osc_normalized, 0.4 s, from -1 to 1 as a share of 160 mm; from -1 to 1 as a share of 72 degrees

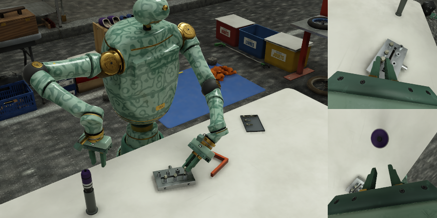R 328 -489 194, 0 0 -100, -90 -44 0, 32. L 494 -169 74, -14 -76 -64, -98 18 0, 13. Base. Camera 1303 -1056 1132, -62 58 -54, 69 72 -1

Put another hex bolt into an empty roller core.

[0.000, 0.000, 0.000, 0.000, 0.000, 0.000, 0.42, 0.002, -0.001, -0.023, 0.000, 0.000, 0.000, 0.99, 0.000, 0.000, 0.000]
